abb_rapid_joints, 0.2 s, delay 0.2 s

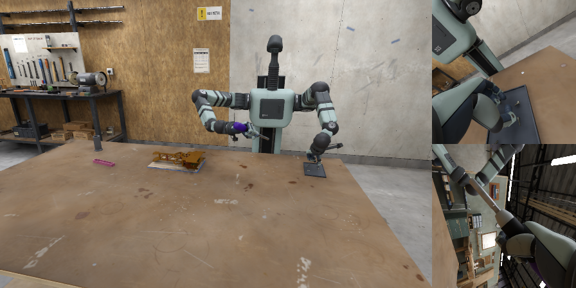R joints 110 47 42 96 -41 -8 -111, 615 -106 202, 74 51 -44, -4 69 73, 0, tips 30 55 85, 17 30 59, 5 30 59, -8 26 56. L joints 117 -3 -8 75 -39 -83 -125, 440 214 25, -12 24 -96, 95 30 -4, 5, tips 15 -26 91, 15 -52 92, 5 -37 62, -9 -34 56. Torso joints 599. Base. Camera 1588 -126 526, -93 -14 -34, -15 99 0
T_ROB_R: MoveAbsJ [110.4,47.3,42.0,95.7,-40.6,-8.0,-110.7], vmax, fine, tool0;
T_ROB_R: g_MoveTo 0.0;
T_ROB_R: Set_thumb [30.0,55.0,85.5];
T_ROB_R: Set_index [16.6,29.8,59.4];
T_ROB_R: Set_middle [4.5,29.7,59.0];
T_ROB_R: Set_ring [-7.7,26.2,55.8];
T_ROB_L: MoveAbsJ [117.3,-2.5,-7.8,75.5,-38.6,-82.6,-125.4], vmax, fine, tool0;
T_ROB_L: g_MoveTo 5.4;
T_ROB_L: Set_thumb [14.8,-26.5,90.6];
T_ROB_L: Set_index [15.0,-52.5,91.8];
T_ROB_L: Set_middle [5.0,-36.6,62.3];
T_ROB_L: Set_ring [-8.5,-33.6,55.5];
Set_torso [598.5];
Set_base [0.0,0.0,0.0];

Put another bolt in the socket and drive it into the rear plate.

T_ROB_R: MoveAbsJ [110.7,47.4,41.9,95.9,-40.2,-8.0,-110.5], vmax, fine, tool0;
T_ROB_R: Set_thumb [28.1,60.7,81.7];
T_ROB_R: Set_index [17.6,37.8,46.4];
T_ROB_R: Set_middle [5.5,35.8,44.1];
T_ROB_R: Set_ring [-7.7,34.3,38.8];
T_ROB_L: MoveAbsJ [115.3,-1.3,-9.2,75.0,-38.7,-80.8,-126.1], vmax, fine, tool0;
T_ROB_L: g_MoveTo 5.6;
T_ROB_L: Set_thumb [15.0,-26.5,90.4];
T_ROB_L: Set_index [15.3,-52.8,92.0];
T_ROB_L: Set_middle [5.0,-36.6,62.4];
T_ROB_L: Set_ring [-8.5,-33.6,55.6];
